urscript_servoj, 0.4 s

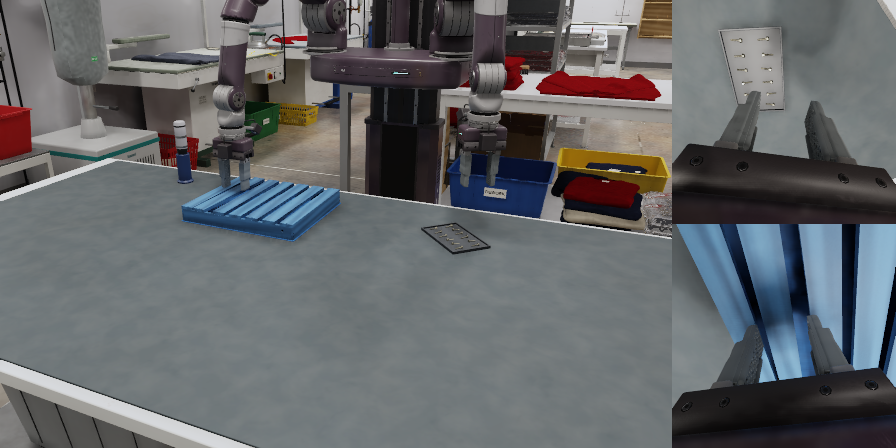R joints 16 50 39 79 0 12 -14, 421 -289 61, 0 0 -100, 4 100 0, 50. L joints 24 38 32 98 2 12 5, 382 330 136, 1 0 -100, -50 87 0, 50. Torso joints 811. Base. Camera 1628 515 532, -85 -36 -38, -39 92 0
servoj([0.2725, 0.8803, 0.6754, 1.3773, 0.0066, 0.2007, -0.2372]) # right
rq_move(121) # right
servoj([0.4175, 0.6704, 0.5627, 1.7035, 0.0271, 0.2019, 0.0789]) # left
rq_move(120) # left
set_torso([0.811])
set_base([0.000, 0.000, 0.0000])

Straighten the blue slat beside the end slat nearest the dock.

servoj([0.3032, 0.8087, 0.7334, 1.4708, 0.0158, 0.1220, -0.2764]) # right
set_base([0.000, 0.000, -0.0001])
